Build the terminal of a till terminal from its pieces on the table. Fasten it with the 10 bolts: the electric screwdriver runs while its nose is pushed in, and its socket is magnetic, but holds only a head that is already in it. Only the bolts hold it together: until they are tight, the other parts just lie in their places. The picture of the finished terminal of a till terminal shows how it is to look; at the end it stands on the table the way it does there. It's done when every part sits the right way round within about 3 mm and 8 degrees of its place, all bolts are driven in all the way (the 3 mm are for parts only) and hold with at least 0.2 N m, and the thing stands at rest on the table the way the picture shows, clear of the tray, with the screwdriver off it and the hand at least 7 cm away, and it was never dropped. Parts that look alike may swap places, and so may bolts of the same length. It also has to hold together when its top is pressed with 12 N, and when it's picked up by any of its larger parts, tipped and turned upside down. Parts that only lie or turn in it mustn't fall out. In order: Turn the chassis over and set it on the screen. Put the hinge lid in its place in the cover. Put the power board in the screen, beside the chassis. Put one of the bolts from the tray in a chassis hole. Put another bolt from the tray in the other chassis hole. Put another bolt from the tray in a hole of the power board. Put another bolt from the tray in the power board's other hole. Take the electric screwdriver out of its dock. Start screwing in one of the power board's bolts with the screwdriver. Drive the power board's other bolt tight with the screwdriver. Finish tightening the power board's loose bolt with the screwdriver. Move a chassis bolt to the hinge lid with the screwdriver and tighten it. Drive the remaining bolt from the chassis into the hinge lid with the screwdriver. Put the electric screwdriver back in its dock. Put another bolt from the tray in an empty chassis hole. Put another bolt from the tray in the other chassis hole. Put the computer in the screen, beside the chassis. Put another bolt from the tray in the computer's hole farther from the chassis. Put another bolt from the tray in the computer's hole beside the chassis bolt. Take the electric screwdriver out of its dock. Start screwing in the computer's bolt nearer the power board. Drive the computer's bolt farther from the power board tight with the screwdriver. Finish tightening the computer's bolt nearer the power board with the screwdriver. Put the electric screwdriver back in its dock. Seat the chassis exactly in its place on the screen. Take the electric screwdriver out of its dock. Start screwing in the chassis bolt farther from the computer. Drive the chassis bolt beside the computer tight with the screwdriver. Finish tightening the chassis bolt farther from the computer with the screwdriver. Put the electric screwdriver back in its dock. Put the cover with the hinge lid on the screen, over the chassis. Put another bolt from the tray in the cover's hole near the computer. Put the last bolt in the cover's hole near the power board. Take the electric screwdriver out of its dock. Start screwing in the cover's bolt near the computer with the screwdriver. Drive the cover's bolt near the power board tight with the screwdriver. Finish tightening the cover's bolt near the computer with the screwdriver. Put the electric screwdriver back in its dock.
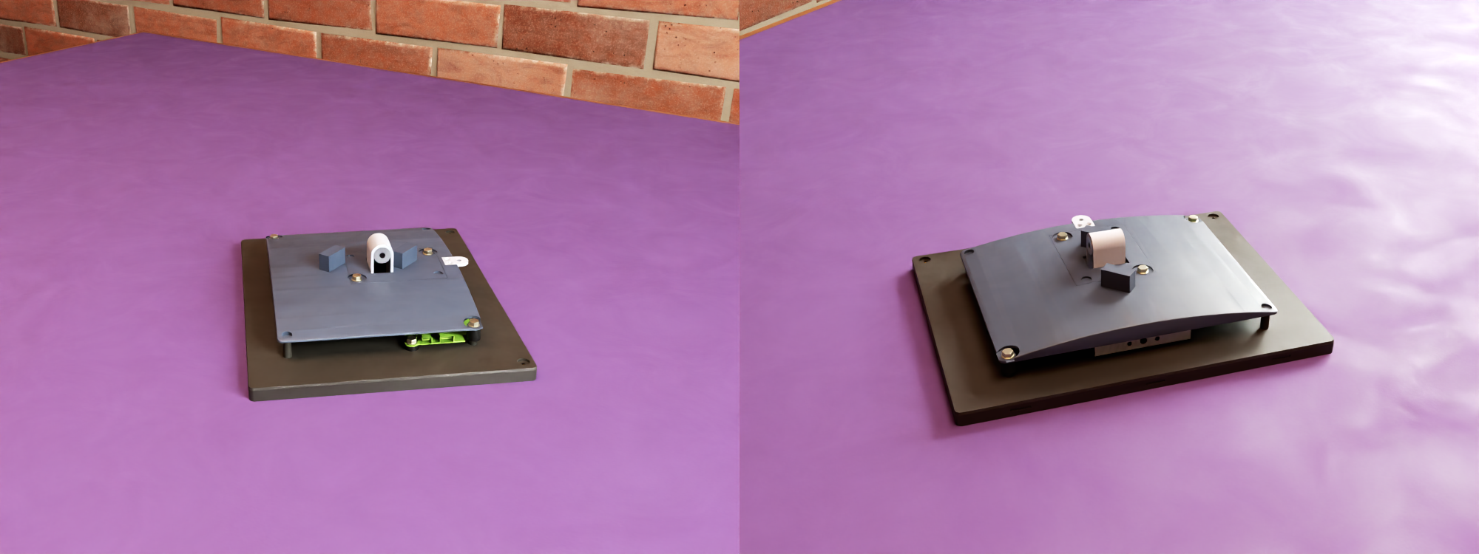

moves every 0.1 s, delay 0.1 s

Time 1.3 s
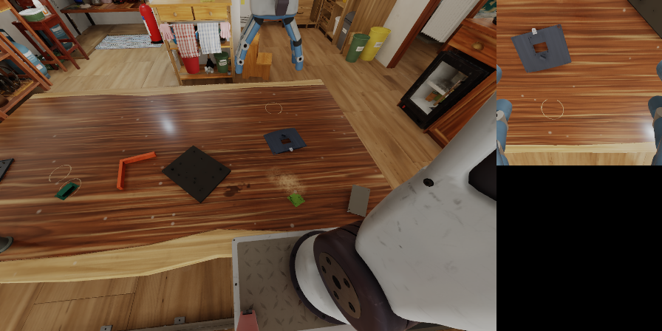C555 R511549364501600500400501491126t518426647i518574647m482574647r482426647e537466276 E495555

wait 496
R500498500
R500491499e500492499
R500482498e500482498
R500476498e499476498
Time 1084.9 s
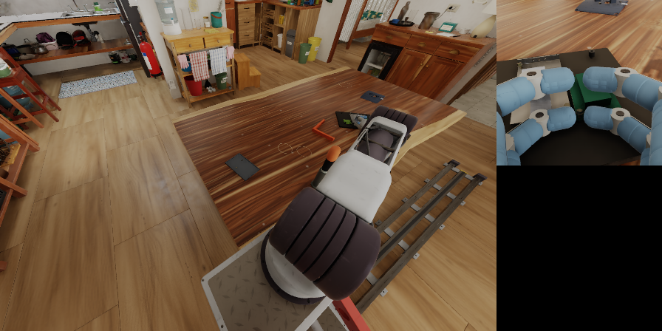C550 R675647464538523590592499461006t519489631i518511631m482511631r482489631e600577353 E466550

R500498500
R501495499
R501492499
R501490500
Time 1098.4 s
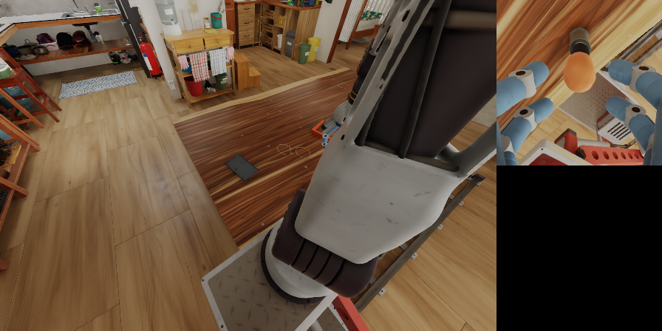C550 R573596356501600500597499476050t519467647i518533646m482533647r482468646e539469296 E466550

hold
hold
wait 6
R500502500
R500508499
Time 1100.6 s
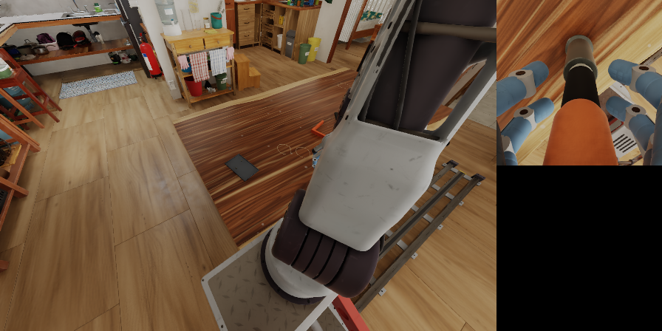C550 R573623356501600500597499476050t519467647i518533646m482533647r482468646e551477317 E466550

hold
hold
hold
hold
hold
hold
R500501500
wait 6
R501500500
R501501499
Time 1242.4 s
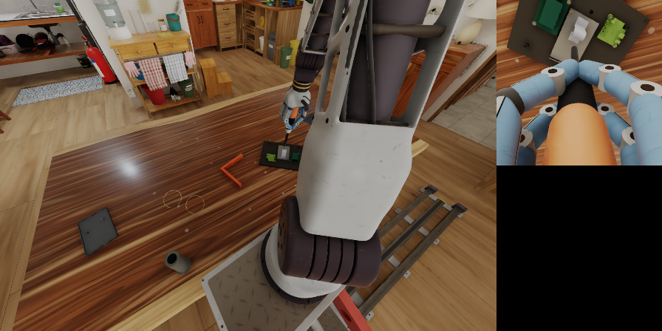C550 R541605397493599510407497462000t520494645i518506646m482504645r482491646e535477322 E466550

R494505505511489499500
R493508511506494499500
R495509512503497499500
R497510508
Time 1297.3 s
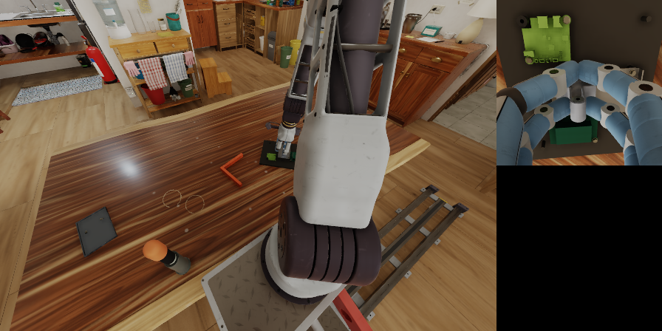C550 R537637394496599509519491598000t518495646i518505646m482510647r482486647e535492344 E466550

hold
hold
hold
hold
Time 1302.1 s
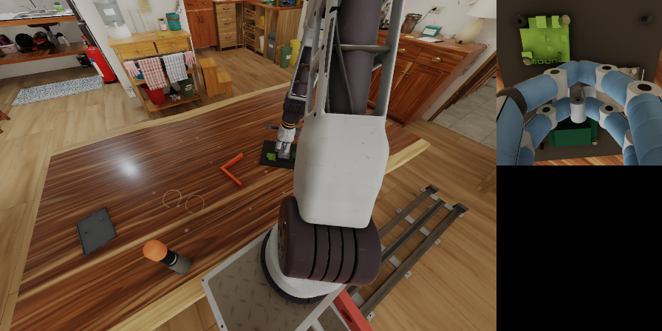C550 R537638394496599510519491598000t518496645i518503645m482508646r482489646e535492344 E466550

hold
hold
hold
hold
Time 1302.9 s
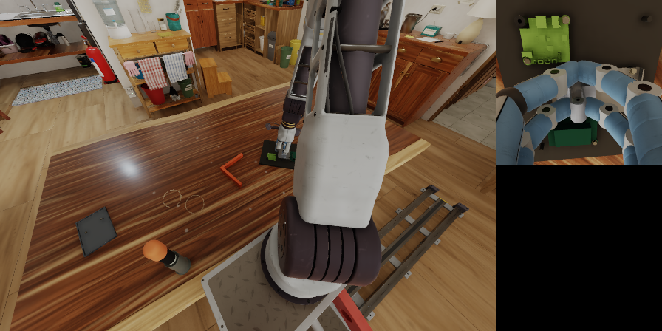C550 R537638394496599510519491598000t518496645i518503645m482508646r482489646e535492344 E466550

hold
hold
hold
hold
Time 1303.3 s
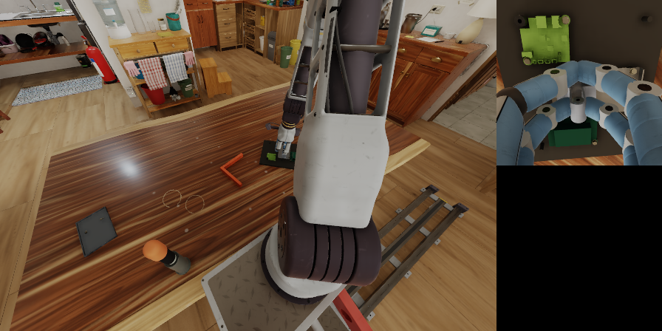C550 R537638394496599510519491598000t518496645i518503645m482508646r482489646e535492344 E466550

hold
Rt500508496i500488493m500486493r500514493
Rt500499499i500498498m500496497r500506497
Rt500489501i500511501m500507500r500496500
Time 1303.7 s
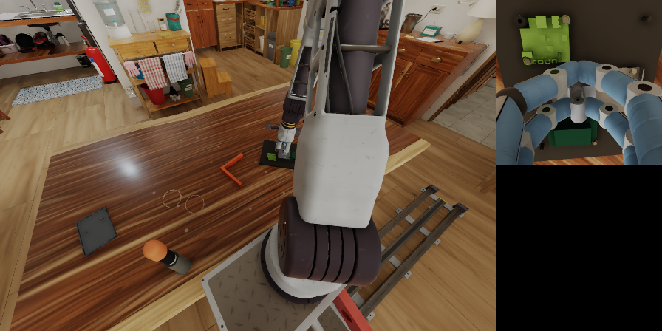C550 R537638394496599510519491598000t518495645i518503645m482508646r482489646e535492344 E466550

Rt500485501i500516501m500511500r500491500
Ri500515502m500512501r500491501
Rm500508501
Rm500503500
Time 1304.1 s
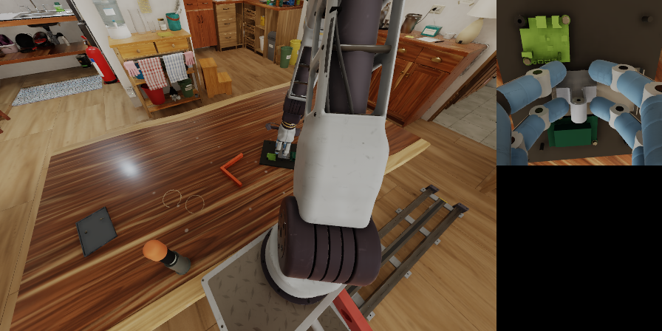C550 R537638394496599510519491598022t518480646i518518647m482520646r482480646e535492344 E466550

Rr500499500
hold
hold
Rr500501500
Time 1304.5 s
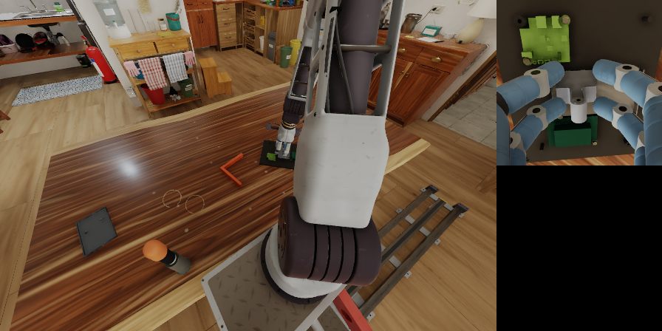C550 R537638394496599510519491598024t518480646i518520647m482520646r482479646e535492344 E466550

hold
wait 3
R500498500
R500495500
R500492499e501492499
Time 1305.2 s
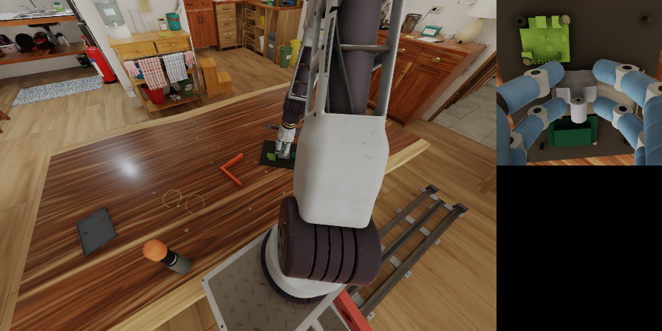C550 R537638394496599510519491598024t518480646i518520647m482520646r482480646e535492344 E466550

R500490499
R500489500e502490500
R499491501
R501489500e501491499
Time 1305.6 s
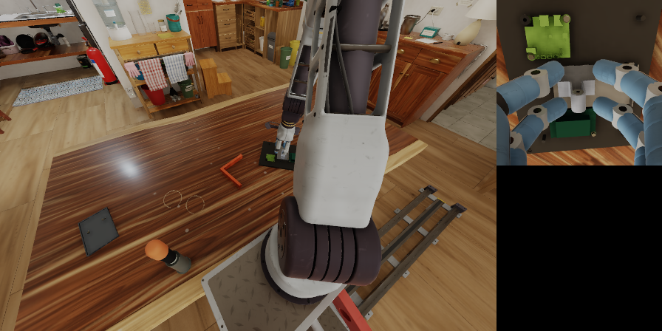C550 R536638395496599510519491598024t518480646i518520647m482520646r482480646e535492344 E466550

R499494501
R500493500
hold
hold
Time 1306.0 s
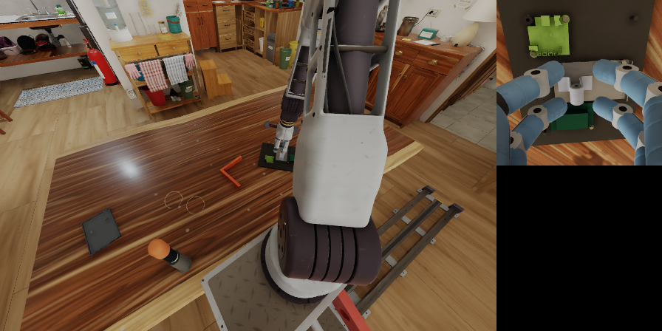C550 R536637396496599510519491598024t518480646i518520647m482520646r482480646e534492344 E466550

hold
hold
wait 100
B500502500
B501507500
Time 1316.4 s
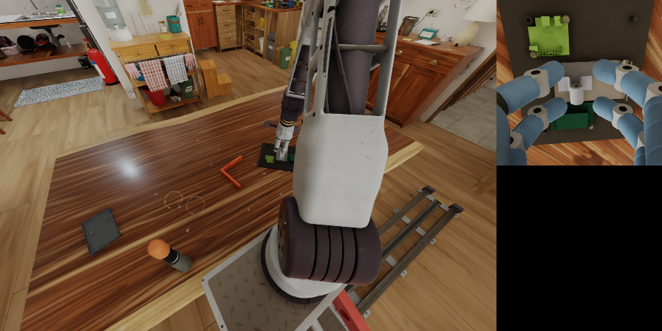C550 R536637396496599510519491598024t518480646i518520647m482520646r482480646e534492344 E466550

B501514500
B501522500
B502530500
B503537500
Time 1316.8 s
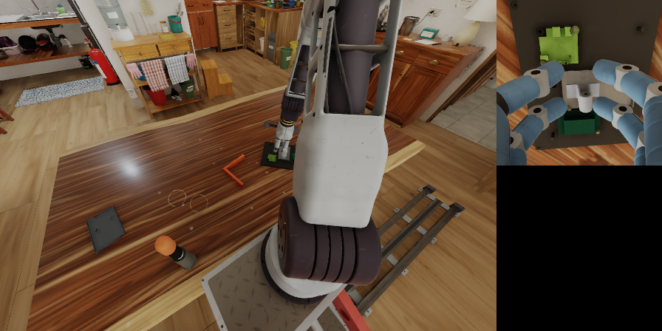C550 R536637396496599510519491598024t518480646i518520647m482520646r482480646e532492343 E466550

B503544501
B503550501
B503556500
B503560500
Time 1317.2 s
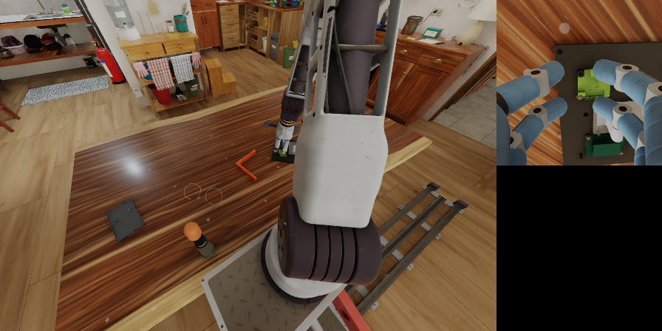C550 R536637396496599510519491598024t518480646i518520647m482520646r482480646e531492343 E466550

B504564500
B505568501
B505571501
B504573501
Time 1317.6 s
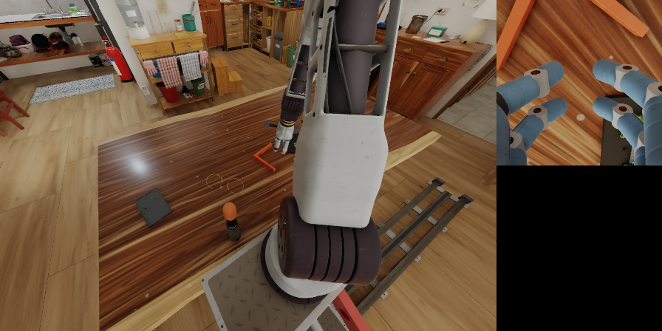C550 R536637396496599510519491598024t518480646i518520647m482520646r482480646e531492342 E466550

B504574500
B505575500
B505574501
B505573501
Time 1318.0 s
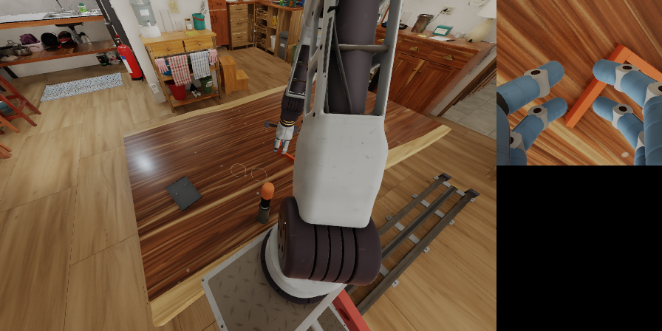C550 R536637396496599510519491598024t518480646i518520647m482520646r482480646e531492342 E466550

B505571500
B504568500
B504564501
B504559501
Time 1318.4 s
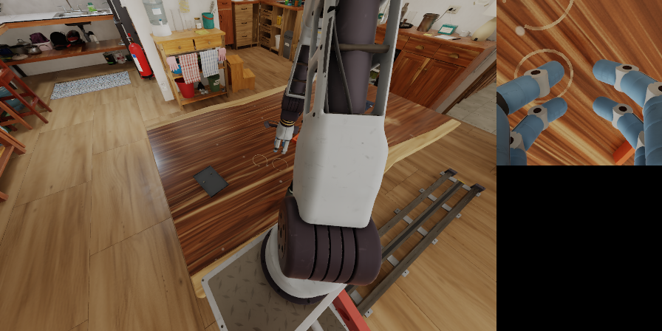C550 R536637396496599510519491598024t518480646i518520647m482520646r482480646e534492344 E466550

B503555500
B503549500
B503543500
B503536501
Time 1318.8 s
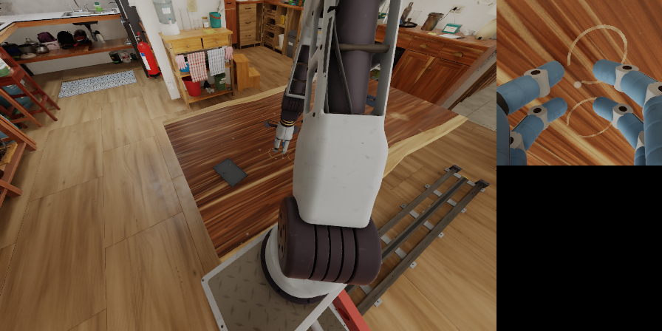C550 R536637396496599510519491598024t518480646i518520647m482520646r482480646e532492343 E466550

B502529500
B501521500
B501513500
B501506500
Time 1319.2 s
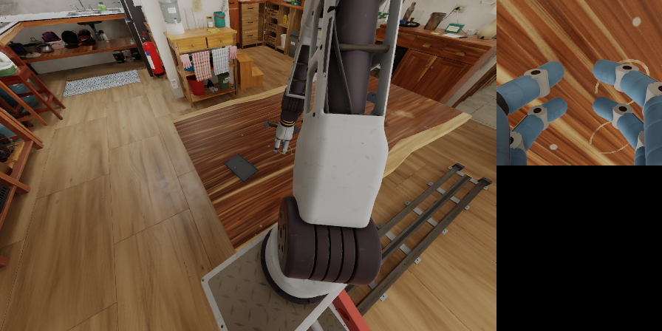C550 R536637396496599510519491598024t518480646i518520647m482520646r482480646e534492344 E466550

hold
hold
hold
hold
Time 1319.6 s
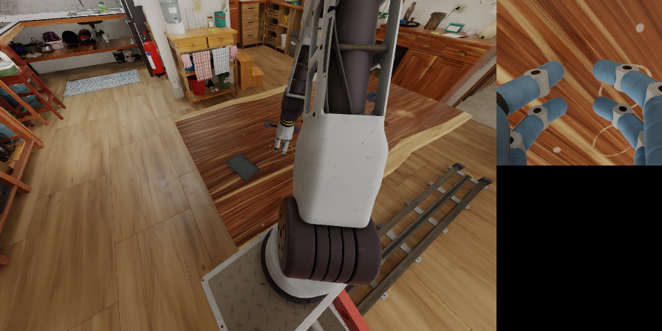C550 R536637396496599510519491598024t518480646i518520647m482520646r482480646e534492344 E466550

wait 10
R500498500t500497500i500503499m500502500r500497500
R500493500500501500500t500494500i500507499m500506500r500493500
R500484501500502500500t500491500i500510500m500509500r500490500
R501472501499505500500t500490500i500511500m500511500r500489500
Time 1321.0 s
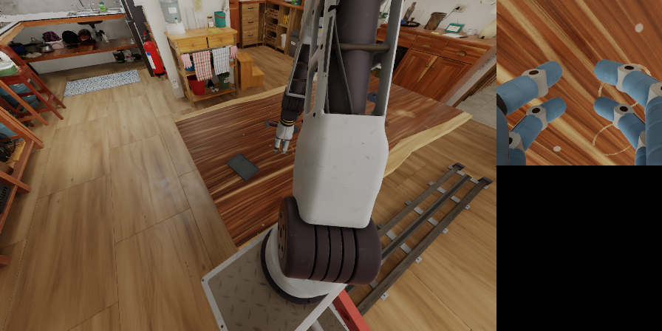C550 R536635396496599510519491598032t518476646i518524646m482523646r482476646e534490342 E466550

R501460501499508501500
R499450500499511501500
R498445499498514501500i500502500
R500446498497516501500
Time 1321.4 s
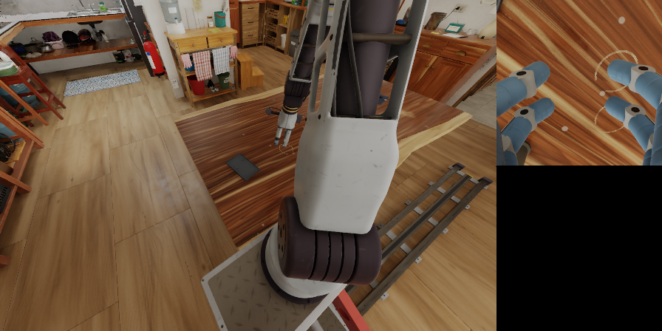C550 R536620396496599509530492595049t518468646i518532646m482532646r482468647e533483333 E466550

R504449496497517501500
R509451490498517500500
R515454483498518500500
R524463474497518501500
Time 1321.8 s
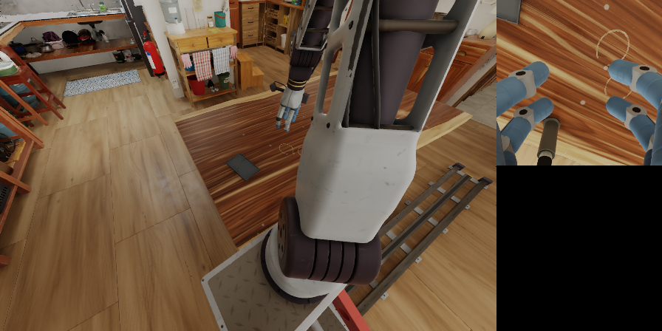C550 R538596393498600507554495584050t518467646i518533646m482533646r482467646e532473314 E466550

R532474467497517501500
R536485463497517500500
R536494461497517499500
R537498460497516499500
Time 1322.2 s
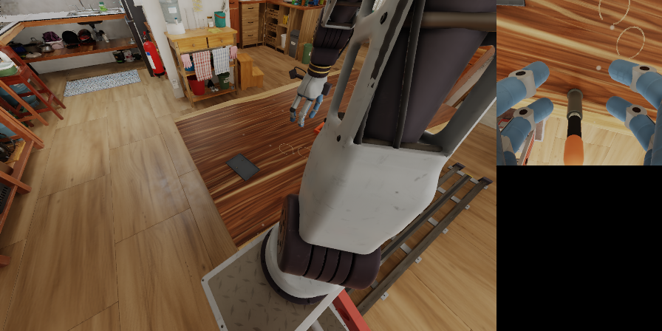C550 R551586379498600504574499568050t518467646i518533646m482533646r482467646e534469300 E466550

R536499459498514499500
R535501458498511499500
R533505459498508499500
R529511465
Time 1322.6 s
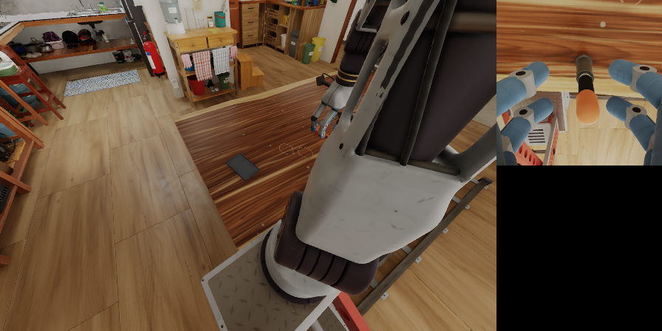C550 R566586361499600502585500552050t518467646i518533646m482533646r482467646e535467291 E466550

R523515474499502500500
R514516486
R506514495
R502509500
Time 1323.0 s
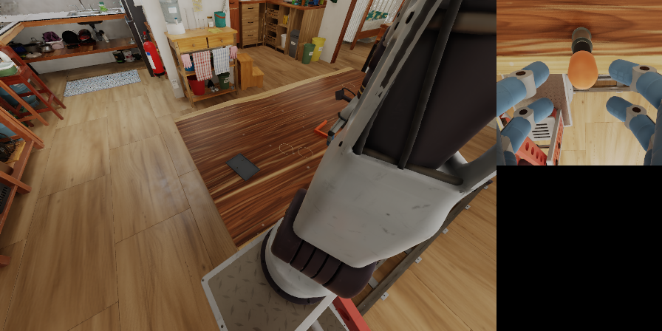C550 R574592352499600501587501550050t518467646i518533646m482533646r482467646e538468291 E466550

hold
R500500500
hold
hold
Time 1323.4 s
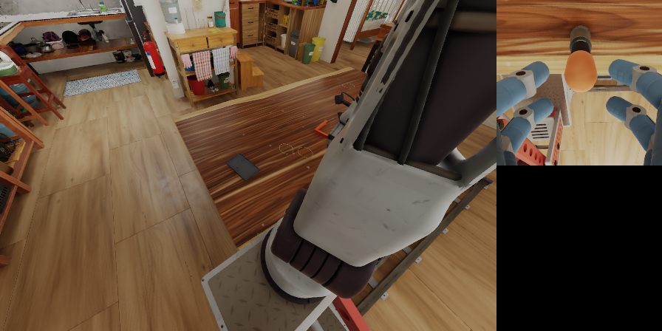C550 R574593352499600501587501550050t518467646i518533646m482533646r482467646e538468292 E466550

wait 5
R500501500
R500507501
R500515501
R500526501
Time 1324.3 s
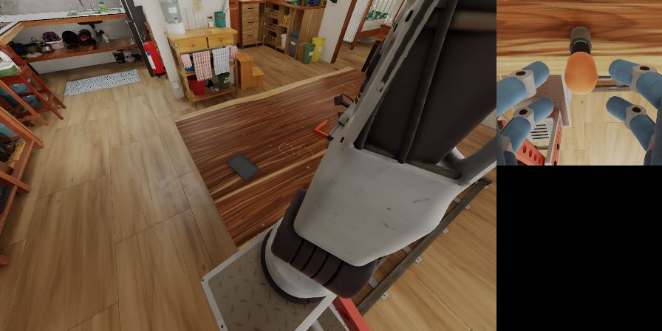C550 R574595352499600501587500550050t518467646i518533646m482533646r482467646e539468293 E466550

R500534501
R499538501
R499537501
R500533501
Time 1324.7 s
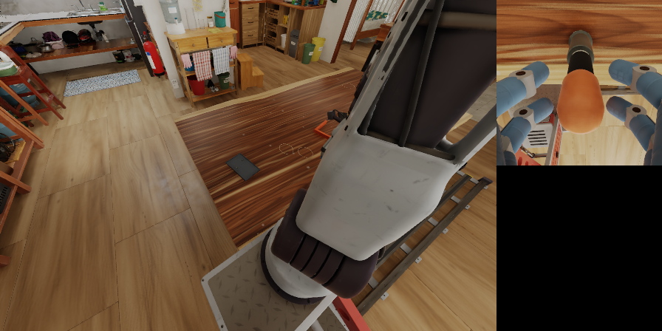C550 R574611353499600501587501550050t518467646i518533646m482533646r482467646e546472305 E466550

R500528501
R501518500
R501510499
hold
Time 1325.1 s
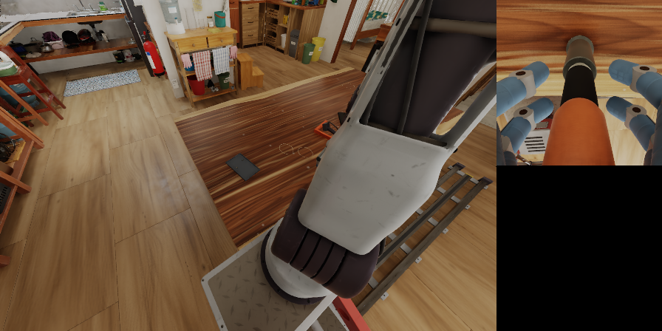C550 R574619353499600501587501550050t518467646i518533646m482533646r482467646e550475312 E466550

hold
R500500500
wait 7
R500500501
R500503501e498503499
R500505500
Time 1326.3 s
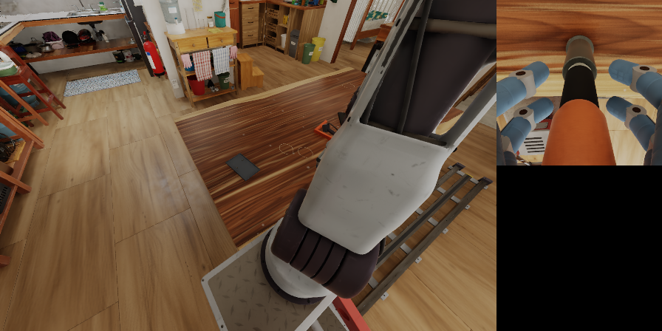C550 R574620353499600501587500550050t518467646i518533646m482533646r482467646e550476312 E466550

R500505500
hold
hold
R500501499
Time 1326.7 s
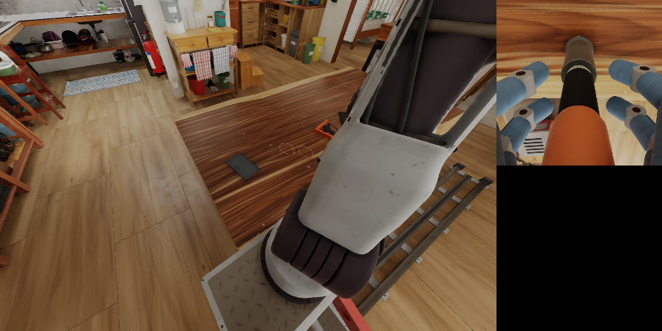C550 R575620353499600501587500550050t518467646i518533646m482533646r482467646e551475312 E466550

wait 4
Rt500503500i500498500m500498500r500503500
Rt500505500i500496500m500496500r500505500
Ri500496500m500496500
Rt500505500i500495500m500496500r500505500
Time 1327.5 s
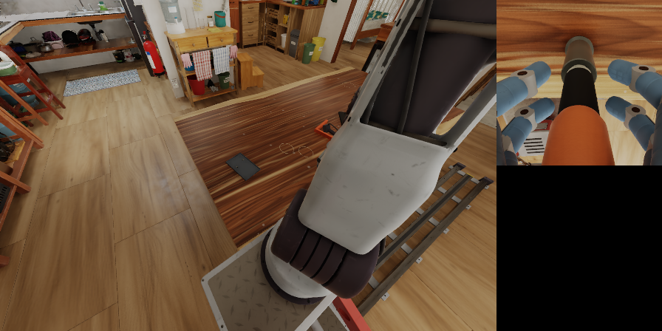C550 R575620353499600501587500550044t518471647i518531646m482531646r482470647e551475312 E466550

Rt500505500i500496500m500496500r500505500
Rt500505500i500496500m500496500r500505500
Rt500505500i500496500m500496500r500505500
Rt500505500i500496500m500496500r500505500
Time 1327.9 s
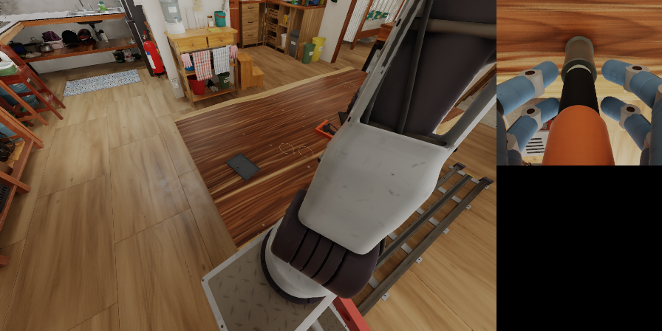C550 R575620353499600501587500550033t518477646i518526646m482526646r482476647e551475312 E466550

Rt500505500i500496500m500496500r500505500
Rt500505500i500496500m500496500r500505500
Rt500505500i500496500m500496500r500505500
Rt500505500i500496500m500496500r500505500
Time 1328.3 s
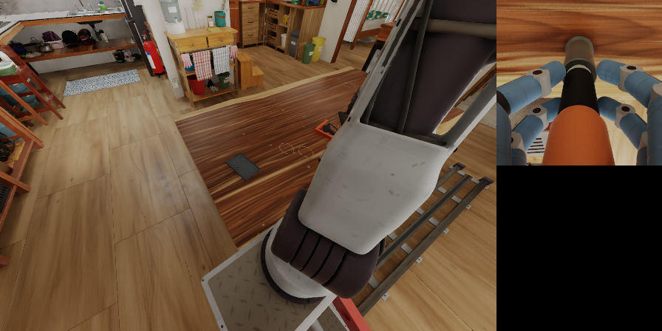C550 R575620353499600501587500550022t518483646i518521646m482522646r482481647e551475312 E466550

Rt500505500i500496500m500496500r500505500
Rt500505500i500496500m500496500r500505500
Rt500505500i500496500m500496500r500505500
Rt500501500i500496500m500496500r500505500
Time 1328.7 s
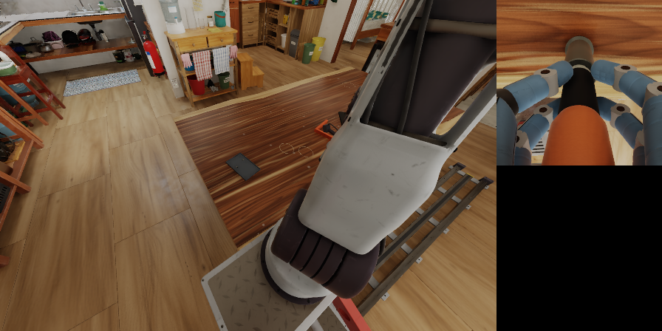C550 R575620353499600501587500550013t518488647i518517646m482518646r482486647e551475312 E466550

Rt500499500i500496501m500496501r500500499
Ri500496500m500496500r500499499
Ri500495500m500495500
Ri500494500m500494500
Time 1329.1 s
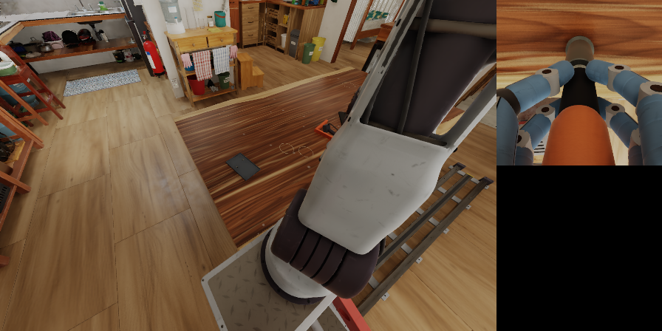C550 R575620352499600501587501550008t518488647i518512647m482513647r482487646e551475312 E466550

Rm500499500
Ri500494500
Rt500503499i500496498m500495498r500503499
Rt500508497i500490495m500487495r500510496
R499498499t500512494i500484491m500481491r500517493
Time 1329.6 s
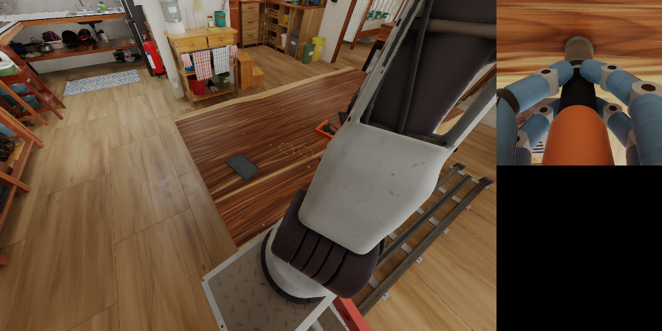C550 R575620353499600501587500550005t518488647i518508648m482512647r482486646e551475312 E466550

R499492499500500500500t500512494i500482490m500480490r500517492
R499483499t500510495m500481491r500516493
R498470500
R498461500i500484492
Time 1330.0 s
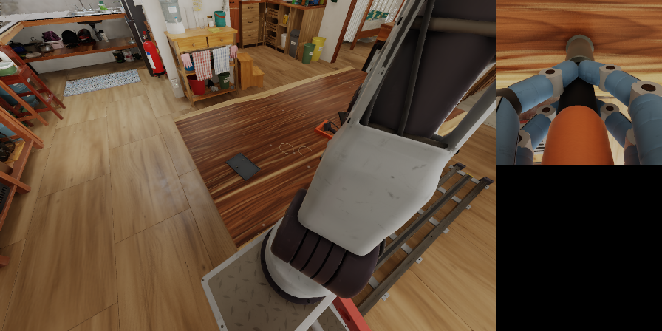C550 R575616352499600501587500550000t519493645i518506646m482508646r482489645e547473307 E466550

R499456499
R501457499
R502460500
R502467501
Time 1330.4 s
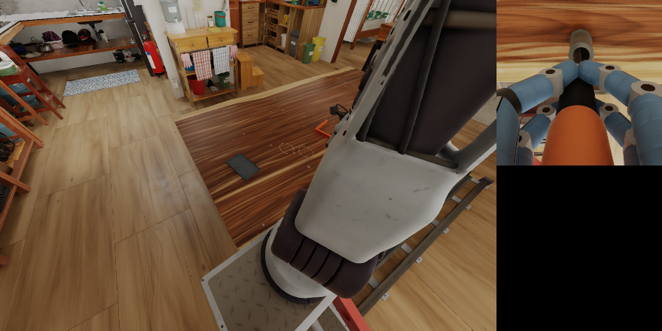C550 R574598352499600501587500550000t519493645i518506646m482508646r482489645e539468293 E466550

R501476500
R501485500
R500493500
hold
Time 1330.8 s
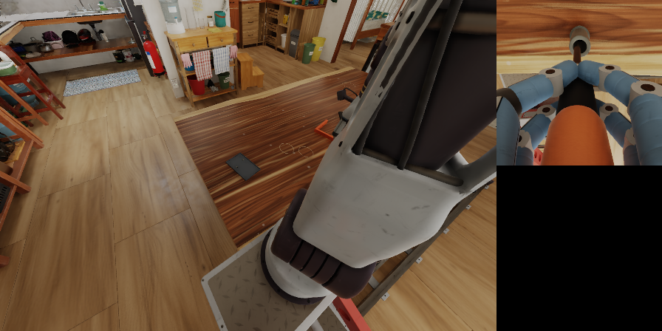C550 R575590352499600501587500550000t519493645i518506646m482508646r482489645e537467289 E466550

hold
hold
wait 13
B500497500
B499490500
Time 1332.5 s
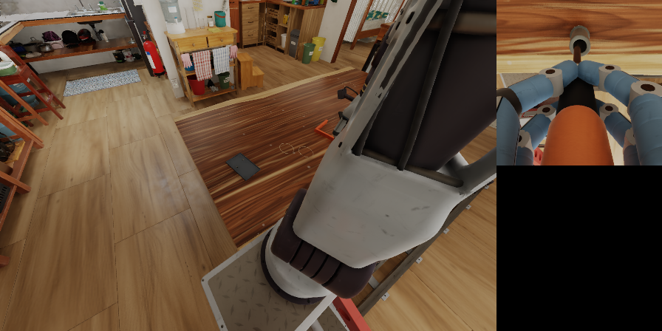C550 R575589352499600501587500550000t519493645i518506646m482508646r482489645e537467289 E466550

B498482500
B498474499
B498467499
B498460499
